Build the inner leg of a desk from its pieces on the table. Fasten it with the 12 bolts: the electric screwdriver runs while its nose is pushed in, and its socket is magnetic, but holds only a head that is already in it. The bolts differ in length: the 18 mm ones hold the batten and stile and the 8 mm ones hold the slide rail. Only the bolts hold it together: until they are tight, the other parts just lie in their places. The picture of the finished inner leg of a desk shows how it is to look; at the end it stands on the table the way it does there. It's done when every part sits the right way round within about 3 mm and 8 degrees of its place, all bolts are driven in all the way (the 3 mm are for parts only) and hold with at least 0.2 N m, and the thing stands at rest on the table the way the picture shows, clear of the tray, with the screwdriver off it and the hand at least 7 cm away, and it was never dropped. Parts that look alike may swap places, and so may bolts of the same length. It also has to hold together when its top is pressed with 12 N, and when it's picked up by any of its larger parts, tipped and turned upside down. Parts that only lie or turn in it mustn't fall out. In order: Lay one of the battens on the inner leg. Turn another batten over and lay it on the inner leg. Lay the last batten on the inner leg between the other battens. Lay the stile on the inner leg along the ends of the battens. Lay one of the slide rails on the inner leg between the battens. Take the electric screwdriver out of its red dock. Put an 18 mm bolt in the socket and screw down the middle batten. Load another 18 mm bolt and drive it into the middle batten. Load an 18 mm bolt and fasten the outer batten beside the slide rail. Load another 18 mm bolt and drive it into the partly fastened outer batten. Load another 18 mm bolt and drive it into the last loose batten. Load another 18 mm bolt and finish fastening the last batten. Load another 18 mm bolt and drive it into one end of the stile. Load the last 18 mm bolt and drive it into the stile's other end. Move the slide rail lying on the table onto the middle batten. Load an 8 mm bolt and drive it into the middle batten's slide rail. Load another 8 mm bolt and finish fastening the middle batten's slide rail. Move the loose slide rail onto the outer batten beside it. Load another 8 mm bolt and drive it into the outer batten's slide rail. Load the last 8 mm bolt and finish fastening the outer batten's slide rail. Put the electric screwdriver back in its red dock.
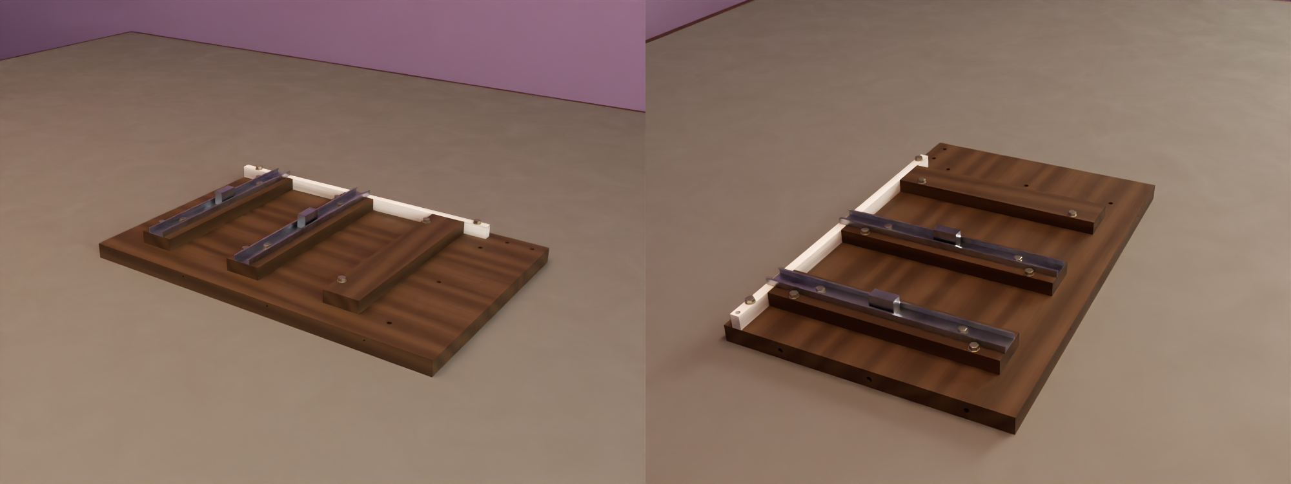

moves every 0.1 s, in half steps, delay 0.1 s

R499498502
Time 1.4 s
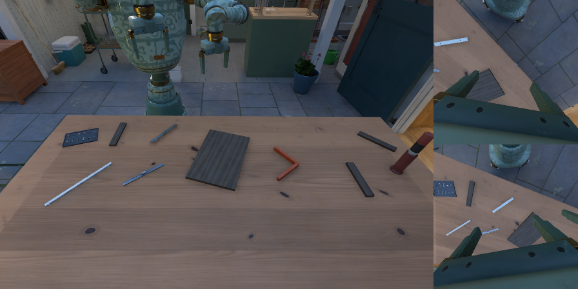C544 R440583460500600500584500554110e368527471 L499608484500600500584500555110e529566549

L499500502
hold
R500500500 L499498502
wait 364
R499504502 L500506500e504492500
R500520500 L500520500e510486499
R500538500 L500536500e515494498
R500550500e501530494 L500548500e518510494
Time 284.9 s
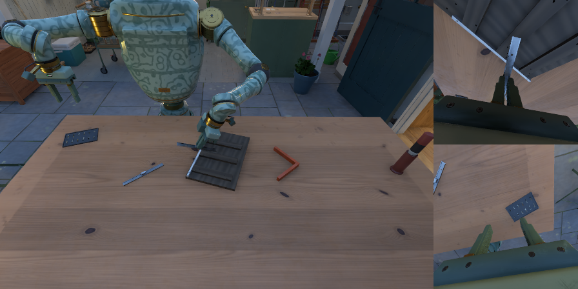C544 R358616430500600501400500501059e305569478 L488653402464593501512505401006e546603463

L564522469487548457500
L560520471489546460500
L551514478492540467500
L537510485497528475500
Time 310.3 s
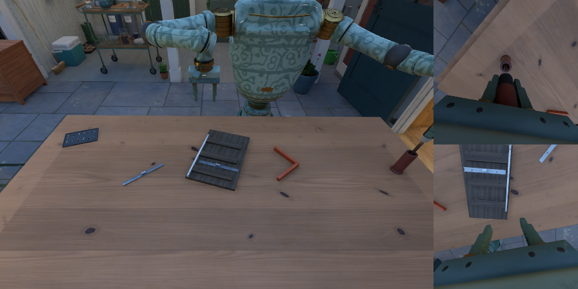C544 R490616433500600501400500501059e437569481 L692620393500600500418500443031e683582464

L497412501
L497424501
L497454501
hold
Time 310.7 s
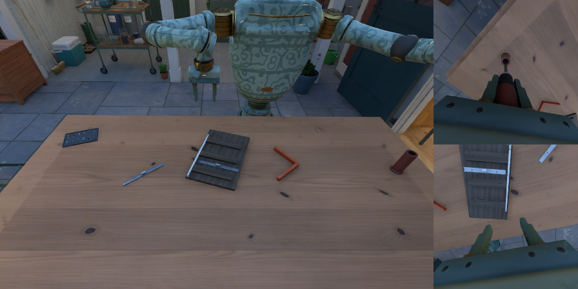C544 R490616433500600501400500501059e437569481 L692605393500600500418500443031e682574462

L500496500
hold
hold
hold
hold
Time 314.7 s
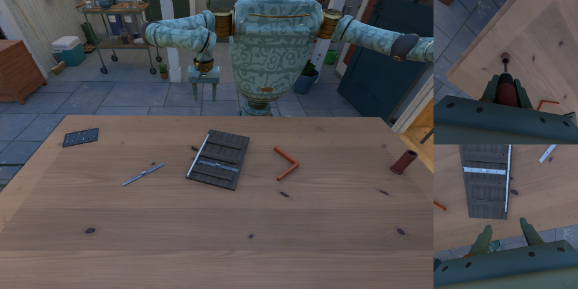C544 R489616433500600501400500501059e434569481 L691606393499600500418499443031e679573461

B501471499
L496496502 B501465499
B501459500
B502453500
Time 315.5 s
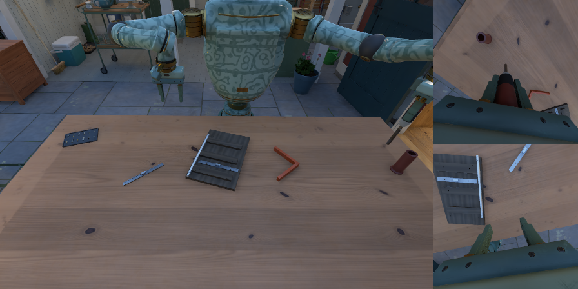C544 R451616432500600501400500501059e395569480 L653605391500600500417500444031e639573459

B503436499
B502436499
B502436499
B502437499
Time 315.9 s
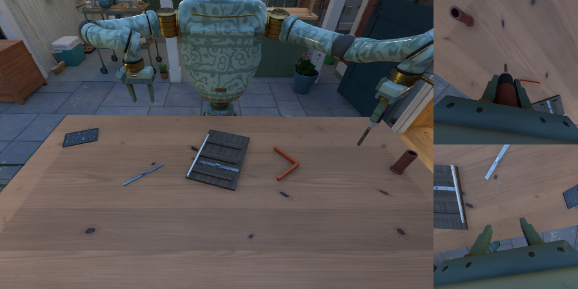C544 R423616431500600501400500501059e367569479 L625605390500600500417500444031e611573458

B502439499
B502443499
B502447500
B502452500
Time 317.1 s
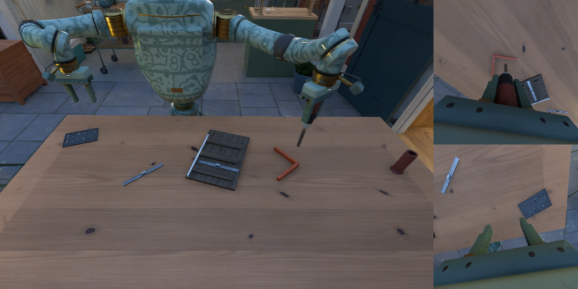C544 R374616430500600501400500502059e321569478 L575605388500600500417500444031e566573456

hold
hold
hold
hold
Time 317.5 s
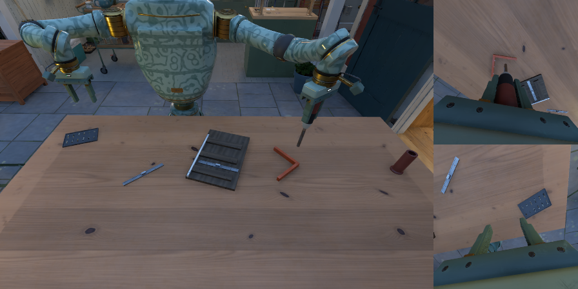C544 R374616430500600501400500502059e322569478 L576605388500600500417500444031e566573456

hold
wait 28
R499500502500498500500 L496496502
R495506504501492498500 L483496504500502500500
R487512506499478497500 L464494509500506500500
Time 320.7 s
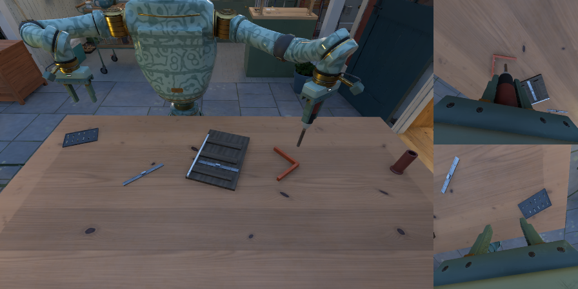C544 R374616430500600501400500500059e321570478 L575605388500600500417500444031e567574457

R473516509500460496500 L438492513500512500500e516498517
R463518515501446491500 L419492518500516500500
R459518517499440490500 L406494522502516501500
R458518514499438490500 L404496523501516503500
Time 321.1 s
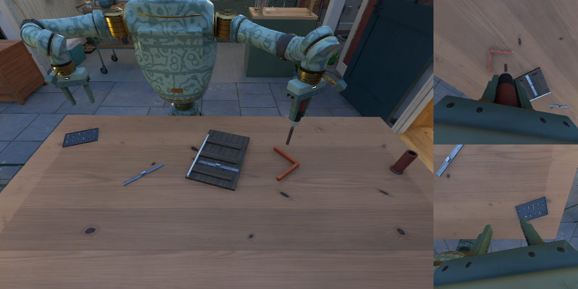C544 R368620432505600502405505468059e318570487 L561604391500600500412500452031e569574459

R459518513498438492500 L404494523501518503500
R460518515496438491500 L405492521502518501500
R457520516496434488500 L405492521502518501500
R455522517496434488500 L406490522499518502500
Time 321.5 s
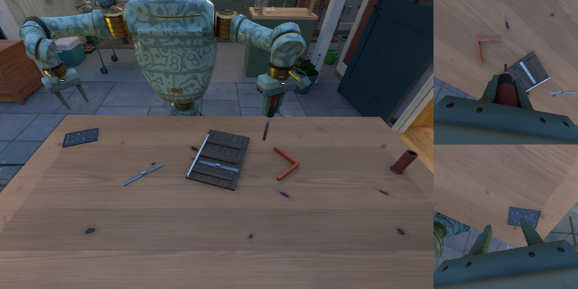C544 R359624435511599504431510429059e315570495 L540604396500600500407500464031e568573458

R456520515495436490500 L407490521499516502500
R458518514492438490500 L406488520500516500500e475478475
R458518514490438489500 L403488520502518501500
R457520516491438488500 L403488520502518501500
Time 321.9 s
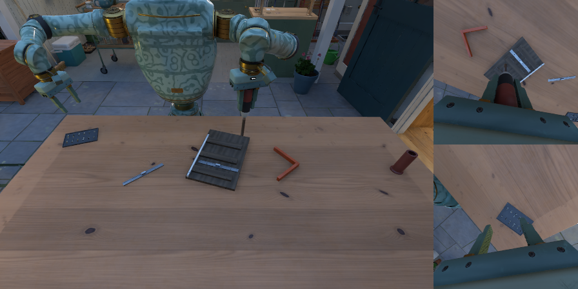C544 R350629438517598506473510404059e314570503 L520602400500600500403500476031e563569453

R459520517491436488500 L404492518500518500500
R463524515488438488507 L405494517499516502500
R469536512490450489500 L404494518499516502500
R476550509493466493518 L405492521500518500500
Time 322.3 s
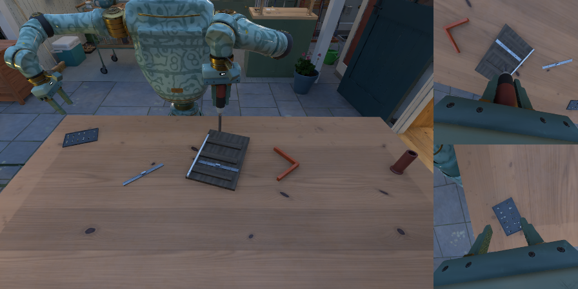C544 R341635441523597507519503402066e313570507 L499601404500600500401500488031e553567446

R488570504497480498500 L408492523500518500500
R496586502498492499521 L411492523499516502500
R499590502 L413494519499516502500
R498580503500500500504 L412496521500516500500
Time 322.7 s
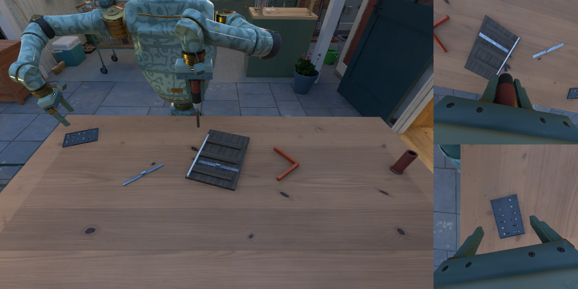C544 R339651441525596509531500405105e314573503 L479600409500600500400500501031e540565440

R500558504 L406496522500518500500
R502532504 L403494520499518502500
R502512501 L405492521499516502500e418502485
L407492521499516502500
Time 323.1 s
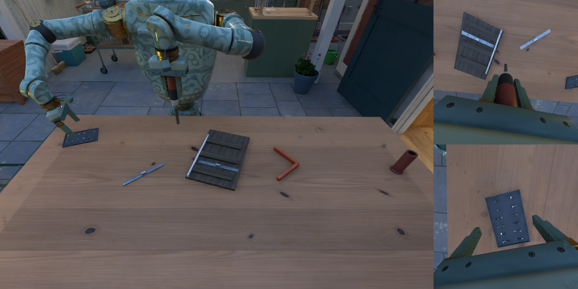C544 R339662442525596509532501405110e314575501 L459600414500600500401500514031e523564435

L410494517499516502500
L421496515500514500500
L444496510500510500500
L470494507499506502500
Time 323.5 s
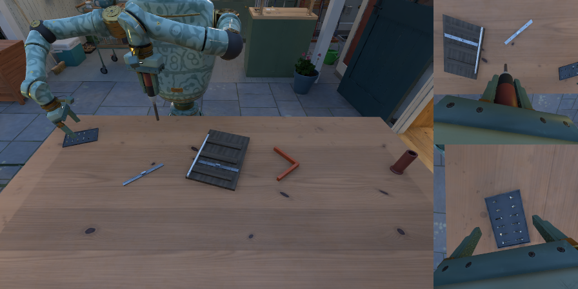C544 R339662442525596509531500405110e314575500 L441599417501600500403500525031e507563435

L490494505
L499496502
hold
hold
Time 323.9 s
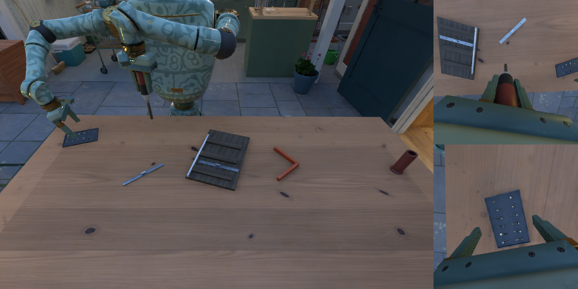C544 R339662442525596509531500405110e314575500 L438598418500600500404500527031e506563435

L502498501
hold
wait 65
R501500503499504502492
R500500504502516504500
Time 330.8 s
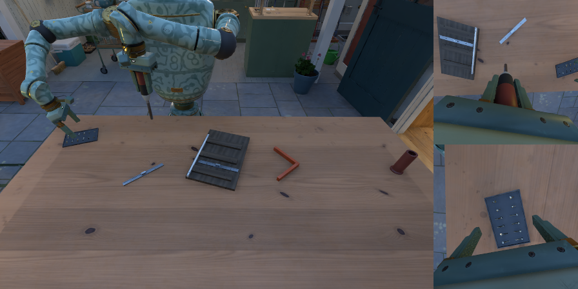C544 R339662442524597508530500405102e314575501 L438599418500600500404500527031e506563435

R500498507506532509482
R502500508509550512500
R503502511509562515485
R500502512508564514500
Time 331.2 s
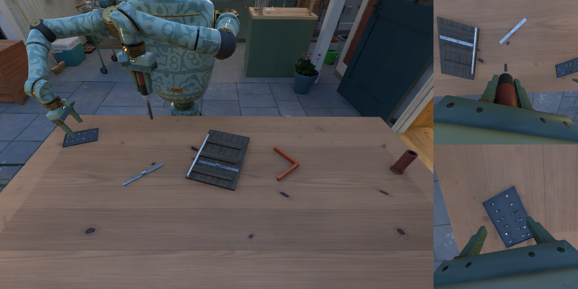C544 R339662444519598507496507400069e314574502 L438599418500600500404500527031e506563435

R500500512506564513483
R501500510505564515500
R501500510505566515484
R503500511503566514500
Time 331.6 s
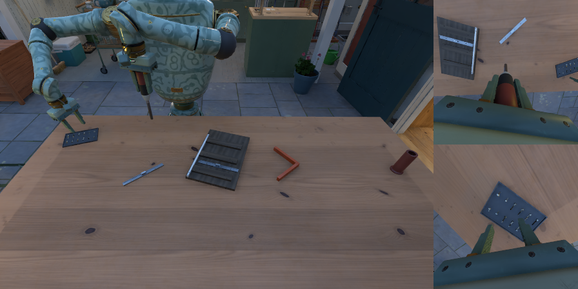C544 R339663446511599504449509414036e314573504 L438599418500600500404500527031e506563435

R502502513502564513483
R502502513500566512500
R500500512500564512491
R500498507499552509500
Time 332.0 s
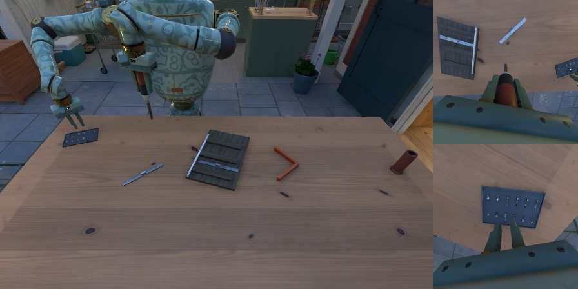C544 R339663448503600501414503448010e314573506 L438599418500600500404500527031e506563435

R501498506499536506500
hold
R501500503500504500500
hold
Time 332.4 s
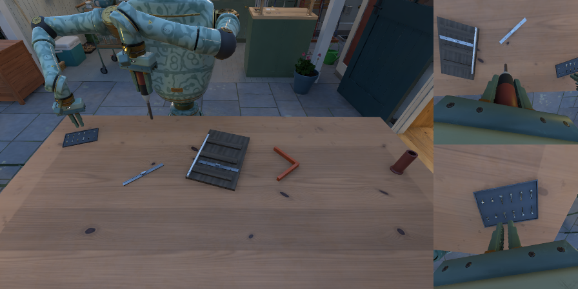C544 R339663449500600500407500463010e314573506 L438599418500600500404500527031e506563435

hold
R500498500
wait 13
R501502503500500500503
R501514503
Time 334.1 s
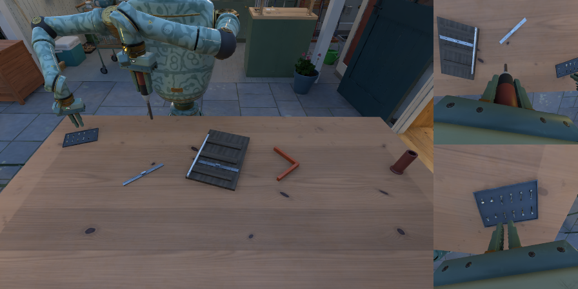C544 R339663449500600500407500463012e314573506 L438599418500600500404500527031e506563435

R499528502500498500497
R499540502
R498542503500498500500
R499532502
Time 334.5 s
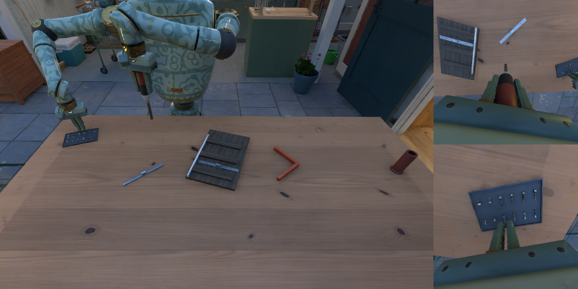C544 R339671449500600501408501462007e314576503 L438599418500600500404500527031e506563435

R500518500
R501508498
R501502498
R503500499
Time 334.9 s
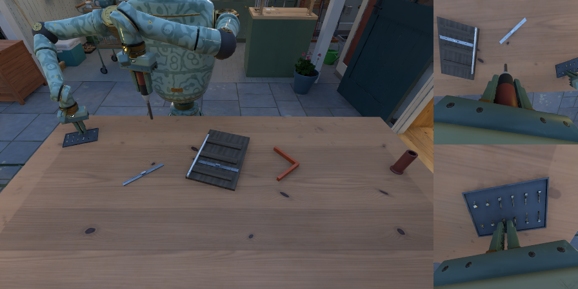C544 R339674449500600501408501462007e314577502 L438599418500600500404500527031e506563435

hold
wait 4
R500500500
R500502500499500502500
hold
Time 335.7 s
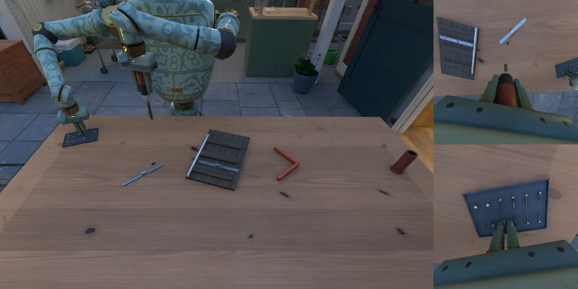C544 R339674449500600500408500462007e314577502 L438599418500600500404500527031e506563435

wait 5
R502498501
hold
hold
R499498502
hold
hold
hold
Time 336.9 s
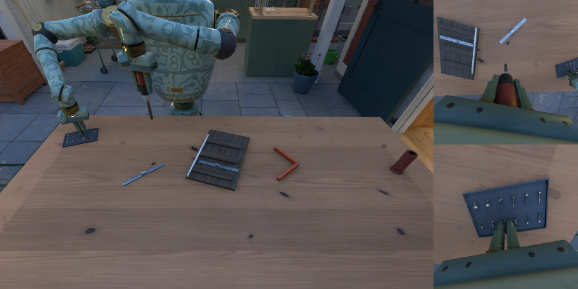C544 R339674449500600500408500462007e314577502 L438599418500600500404500527031e506563435

R500498500500500500493
hold
hold
R502500501
hold
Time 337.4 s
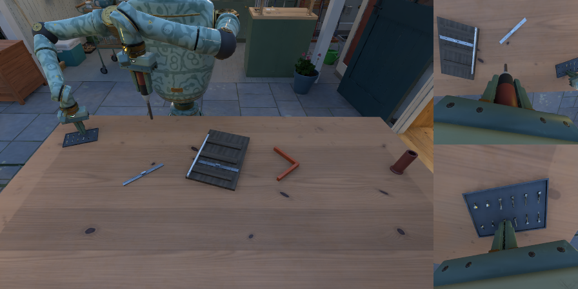C544 R339674449500600500408500462002e314577502 L438599418500600500404500527031e506563435

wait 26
R500490500
R502474501
R510456499498498496500
R522440495496494491500
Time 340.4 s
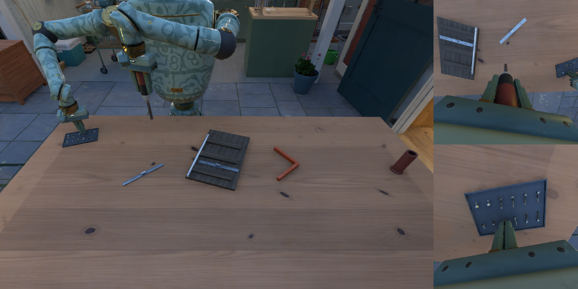C544 R340670449500600500408500461002e314575504 L438599418500600500404500527031e506563435

R545440488494488482500
R575454478490482470500
R595468472486476461500
R605474471483474459500
